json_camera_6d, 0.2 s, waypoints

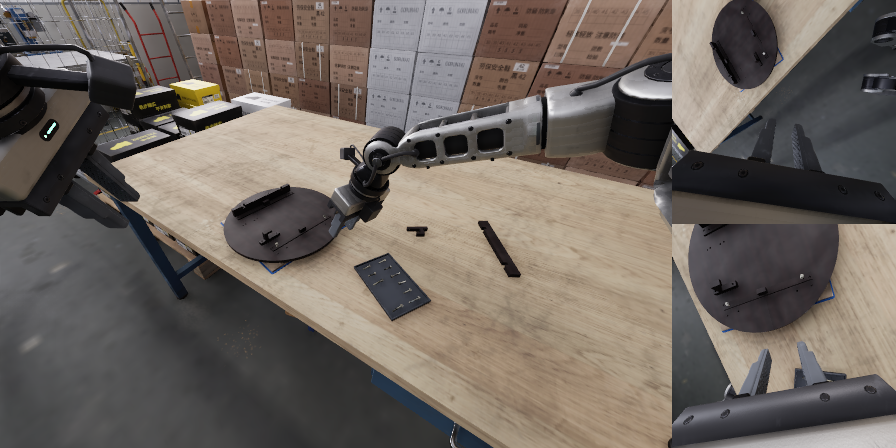R 14 7 573, -32 59 74, 74 -33 58, 37. L -239 -20 291, -2 47 88, -1 88 -47, 24. Base. Head -13 40. Camera 467, 0 -77 -64
{"right": {"position": [0.014, 0.007, 0.573], "rotation": [-0.590, -0.736, 0.332, 0.742, -0.334, 0.581], "gripper": 0.037}, "left": {"position": [-0.239, -0.020, 0.291], "rotation": [1.000, 0.015, 0.013, -0.007, 0.882, -0.470], "gripper": 0.024}, "base": [0.000, 0.000, 0.000], "head": [-0.226, 0.699]}

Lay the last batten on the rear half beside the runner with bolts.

{"right": {"position": [0.067, 0.007, 0.570], "rotation": [-0.525, -0.736, 0.427, 0.805, -0.268, 0.529], "gripper": 0.037}, "left": {"position": [-0.239, -0.021, 0.290], "rotation": [1.000, 0.017, 0.014, -0.008, 0.883, -0.469], "gripper": 0.024}, "base": [0.000, 0.000, 0.000], "head": [-0.225, 0.698]}
